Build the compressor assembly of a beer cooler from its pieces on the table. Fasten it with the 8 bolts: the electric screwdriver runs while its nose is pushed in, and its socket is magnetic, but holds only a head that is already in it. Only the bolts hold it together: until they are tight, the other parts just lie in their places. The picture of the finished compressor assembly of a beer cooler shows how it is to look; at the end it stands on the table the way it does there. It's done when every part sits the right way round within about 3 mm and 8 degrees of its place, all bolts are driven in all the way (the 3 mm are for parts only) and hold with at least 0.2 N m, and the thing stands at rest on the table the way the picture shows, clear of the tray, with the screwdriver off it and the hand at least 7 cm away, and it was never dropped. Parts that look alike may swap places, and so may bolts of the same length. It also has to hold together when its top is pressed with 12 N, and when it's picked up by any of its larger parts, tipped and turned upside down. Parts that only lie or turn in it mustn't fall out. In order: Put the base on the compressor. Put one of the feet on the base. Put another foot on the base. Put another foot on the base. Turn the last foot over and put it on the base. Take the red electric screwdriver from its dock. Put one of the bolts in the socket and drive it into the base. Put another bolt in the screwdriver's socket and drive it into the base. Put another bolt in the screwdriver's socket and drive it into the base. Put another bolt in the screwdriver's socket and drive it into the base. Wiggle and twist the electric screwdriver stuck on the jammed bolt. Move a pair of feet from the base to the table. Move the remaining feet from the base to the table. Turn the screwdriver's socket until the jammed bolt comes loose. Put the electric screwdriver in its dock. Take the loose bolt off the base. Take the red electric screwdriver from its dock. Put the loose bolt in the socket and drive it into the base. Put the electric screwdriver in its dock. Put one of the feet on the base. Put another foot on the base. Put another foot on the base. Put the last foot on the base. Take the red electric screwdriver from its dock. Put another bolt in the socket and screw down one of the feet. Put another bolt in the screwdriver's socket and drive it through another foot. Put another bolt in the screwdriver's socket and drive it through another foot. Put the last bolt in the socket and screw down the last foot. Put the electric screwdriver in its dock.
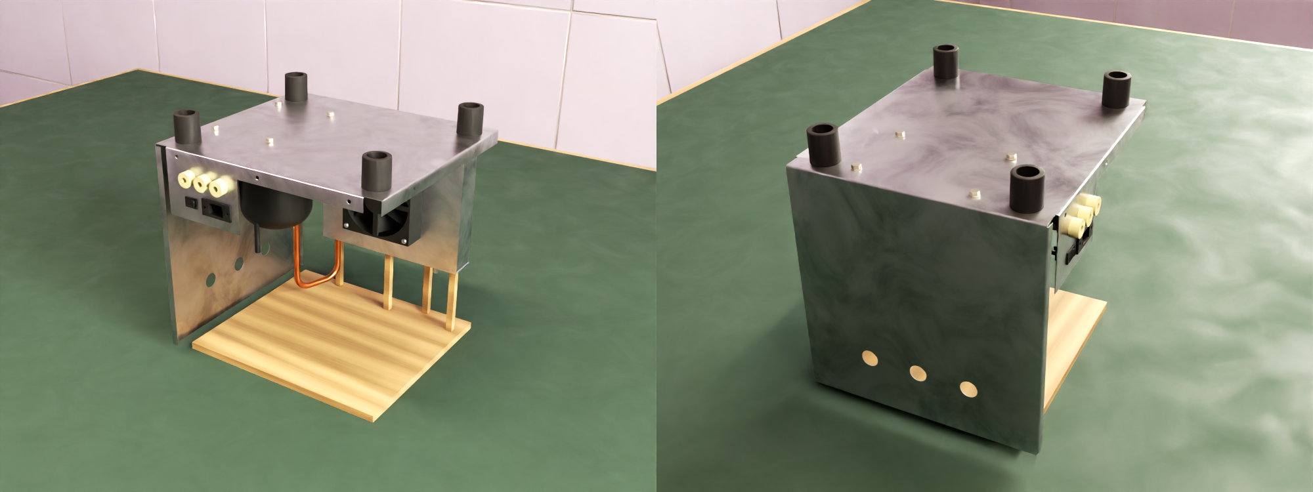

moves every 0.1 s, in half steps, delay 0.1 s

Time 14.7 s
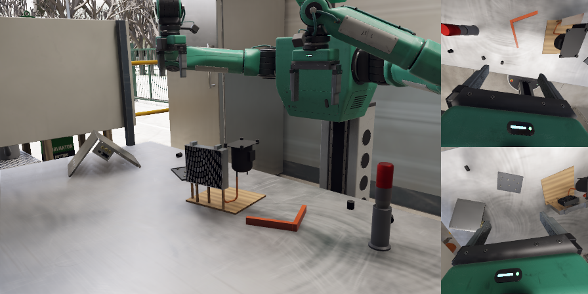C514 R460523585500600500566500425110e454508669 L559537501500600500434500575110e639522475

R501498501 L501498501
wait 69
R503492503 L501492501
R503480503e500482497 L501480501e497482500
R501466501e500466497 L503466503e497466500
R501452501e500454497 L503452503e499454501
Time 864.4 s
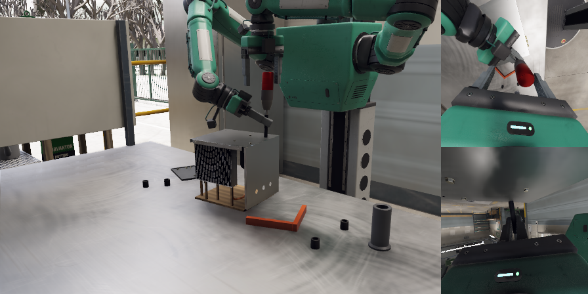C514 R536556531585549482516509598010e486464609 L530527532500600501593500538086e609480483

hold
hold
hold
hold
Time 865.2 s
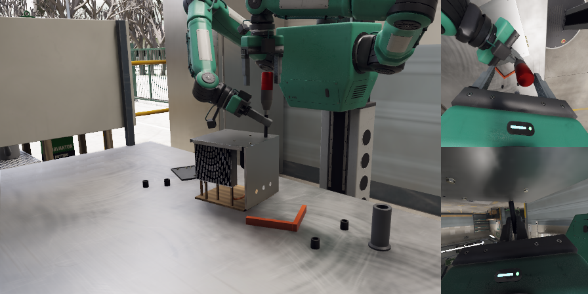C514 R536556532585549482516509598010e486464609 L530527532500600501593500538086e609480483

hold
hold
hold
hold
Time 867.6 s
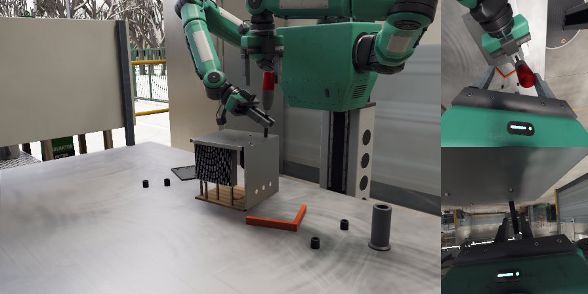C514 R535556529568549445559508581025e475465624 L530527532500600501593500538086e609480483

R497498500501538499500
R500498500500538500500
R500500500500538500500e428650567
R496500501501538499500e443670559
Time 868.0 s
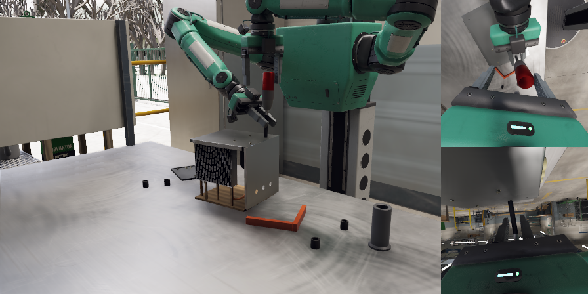C514 R535556529550549429579507561025e461487637 L530527532500600501593500538086e609480483

R493498498500538500500e468664542
R494498500500538500500
R497500500501538499500e503612506
R496494498500538500500
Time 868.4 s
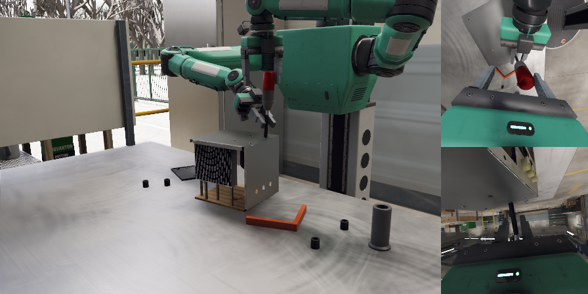C514 R534555529529550418593506536025e457517643 L529527532500600501593500538086e609480484

R497500500500538500500
R497502500499536499500
R499498499499522499500
R501498501500508500500
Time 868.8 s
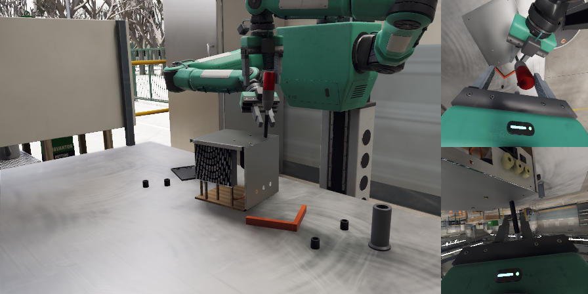C514 R533556528509550414599505514025e460528639 L530527532500600501593500538086e609480483

hold
R501498501
R501498501500500500475
hold
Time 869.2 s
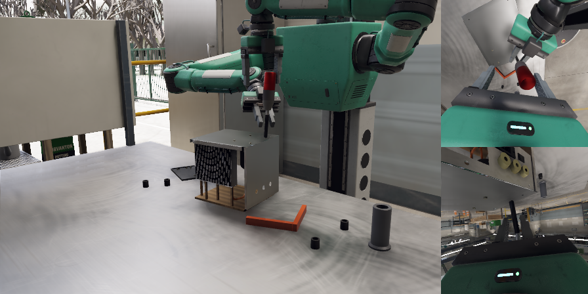C514 R533555528508550414599505513016e460528639 L530527532500600501593500538086e609479483

hold
hold
hold
hold
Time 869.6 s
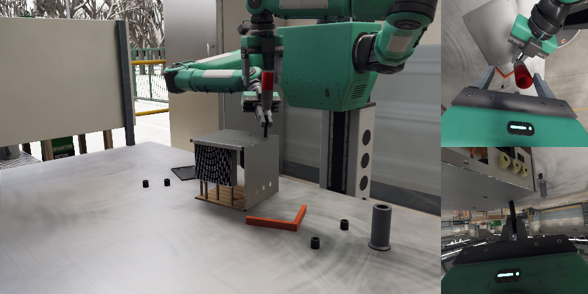C514 R533555528508550414599505512010e460528638 L530527532500600501593500538086e609479483

R501500501500496500500
R504500502500484500500
R504502502500470500500
R505502503500464500500
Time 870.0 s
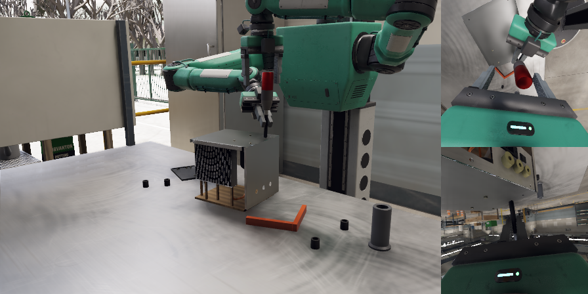C514 R533555528519550415597505525010e458524641 L529527532500600501593500538086e609479483

R505502503500464500500
R507502505501464501500
R507502505501464501500e501384489
R507502505501468501500 Le497504500
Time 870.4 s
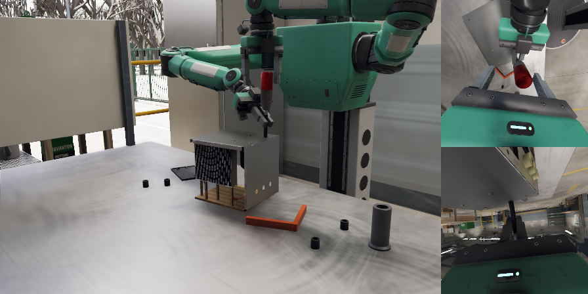C514 R534555529542549424586505550010e457506643 L529527532500600501593500538086e609479483

R510502505501470501500
R505502503501472501500
R503502503501472501500e597324413
R501500504501466501500e589382423
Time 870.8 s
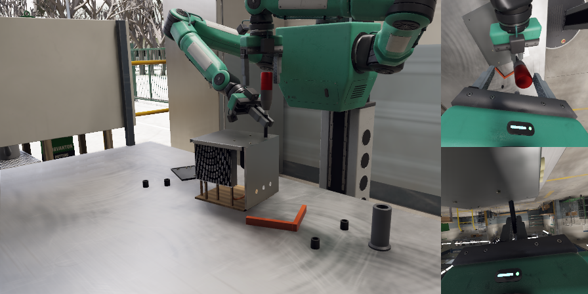C514 R535555529558548434573505568010e469470630 L530527532500600501593500538086e609480483

R501500504503464503500
R501500504501464501500e544474453
R501500507500464503500e526498463
R501500507500462503500
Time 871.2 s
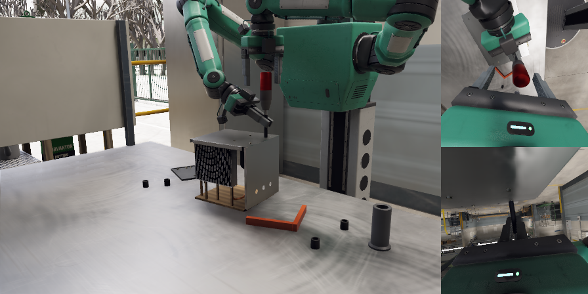C514 R535555530574549454551505586010e480461619 L530527532500600501593500538086e609480483

R501500504499464501500
R501500504499464501500
R501500504499464501500
R500500506500470503500
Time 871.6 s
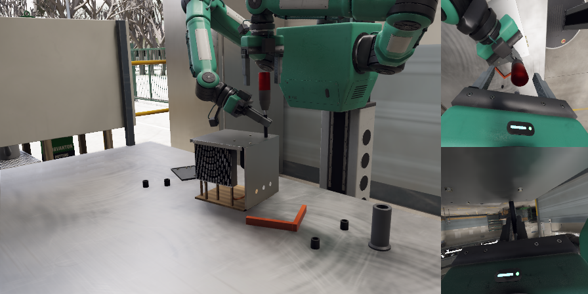C514 R535555531584549476525505597010e485463611 L530527532500600501593500538086e609480483

R500500503500484503500
hold
hold
hold
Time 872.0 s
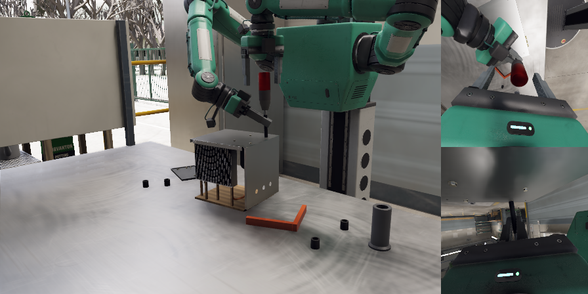C514 R535555531585550482518505598010e487464609 L530527532500600501593500538086e609480483

hold
hold
hold
hold
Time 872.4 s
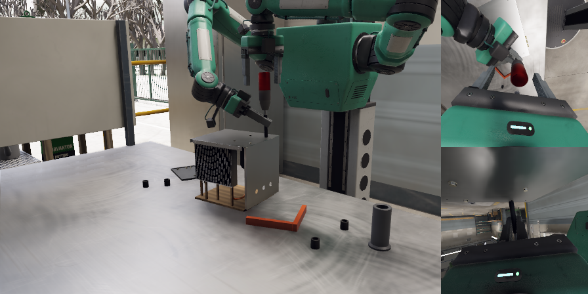C514 R535555531585550482518505598010e487464609 L530527532500600501593500538086e609480483

hold
hold
hold
hold
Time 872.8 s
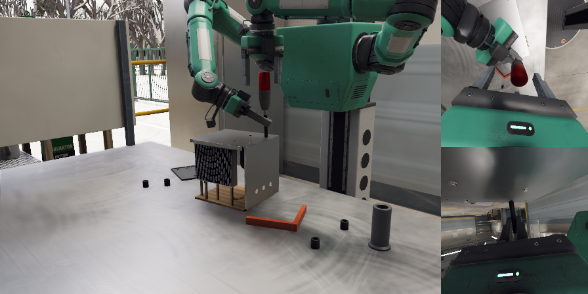C514 R535555531585550482518505598010e487464609 L530527532500600501593500538086e609480483

hold
hold
hold
hold
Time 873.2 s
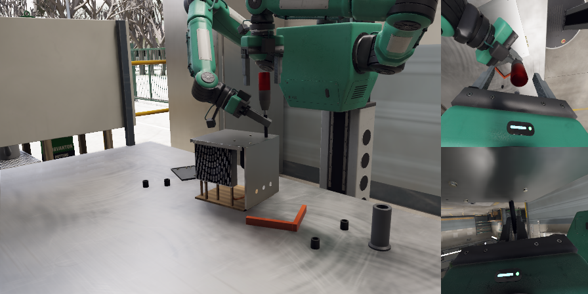C514 R535555531585550482518505598010e487464609 L530527532500600501593500538086e609480483

hold
hold
hold
hold
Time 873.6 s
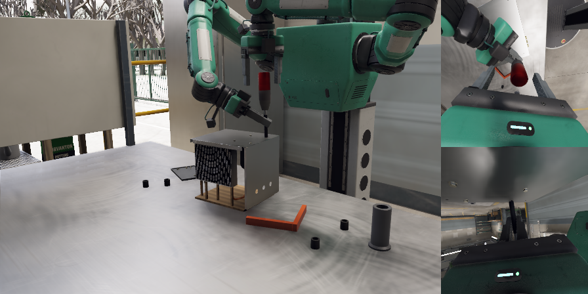C514 R535555531585550482518505598010e487464609 L530527532500600501593500538086e609480483

hold
R497500503500500500514
hold
hold
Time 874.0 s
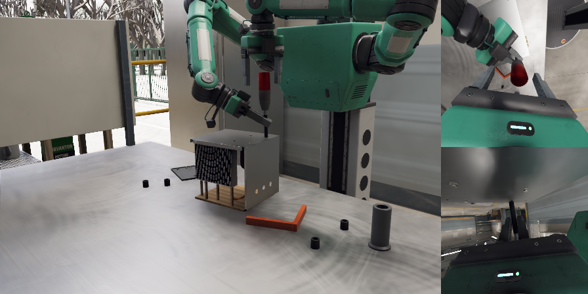C514 R535556531585550482518505598024e486464609 L530527532500600501593500538086e609480483

hold
R504498502500504500500
R503498500500518500500
R501498499501532499500
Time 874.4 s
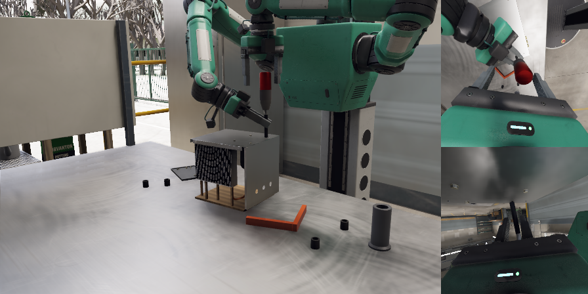C514 R535556531584550477524505597024e485463611 L530527532500600501593500538086e609480483

R500496500501538499500
R499496499501538499500e478494533
R497496497501538499500
R497498497501540499500
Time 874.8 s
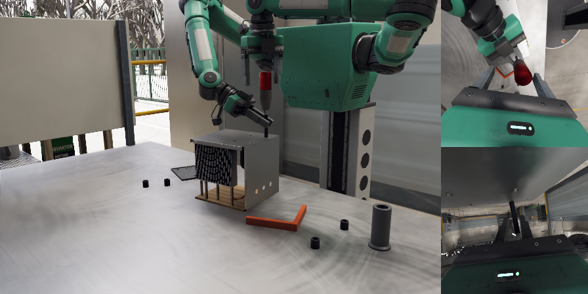C514 R535555530575549455550503587024e480462618 L530527532500600501593500538086e609480483

R499498499501538499500
R499498499500538497500
R499498499499538499500
R500500500501538499500
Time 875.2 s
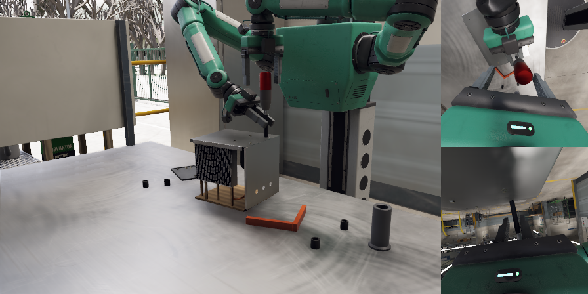C514 R535555529559549436573502569024e469471630 L530527532500600501593500538086e609480483

R501502501501538499500e423662569
R499502501501538499500e438692563
R492498500501538499500e468680545
R494500500501540499500 Le496504501
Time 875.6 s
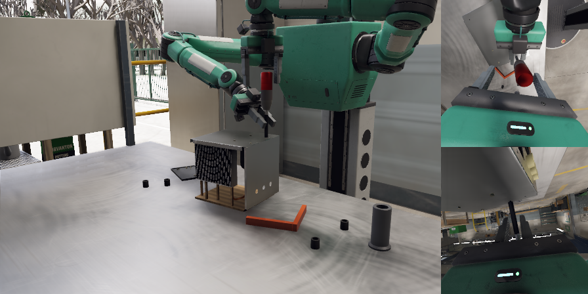C514 R534556529540550423589500546024e457507642 L529527532500600501593500538086e609480483

R496498498500540500500
R496494496500540500500
R499502499501540499500
R499498499500536497500
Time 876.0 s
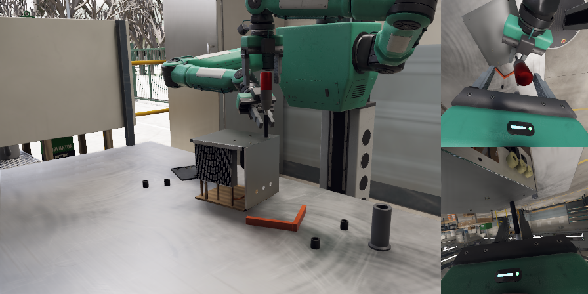C514 R533556528516550415598499518024e459526641 L530527532500600501593500538086e609480483

R497496500499522499500
hold
hold
R503500503500500500476
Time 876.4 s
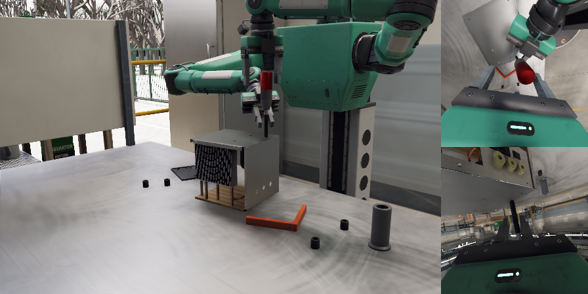C514 R532555528508550414600498508023e460530639 L530527532500600501593500538086e609480483

hold
hold
hold
hold
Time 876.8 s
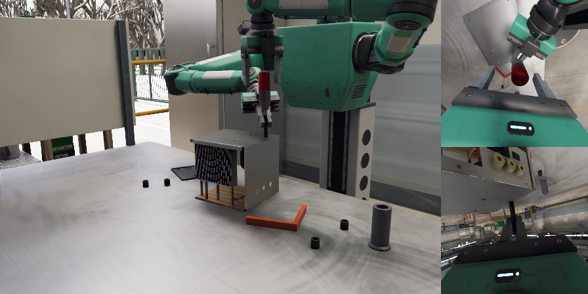C514 R532555528508550413600499508010e460530639 L530527532500600501593500538086e609480483

hold
hold
R501500501500490500500
R504500502500474500500
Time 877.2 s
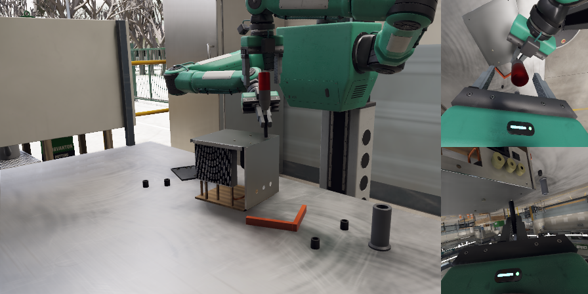C514 R532555528510549414599499511009e460529640 L530527532500600501593500538086e609480483

R504500502501464499500
R505500503501462499500
R505502503501462499500
R507502505501464501500
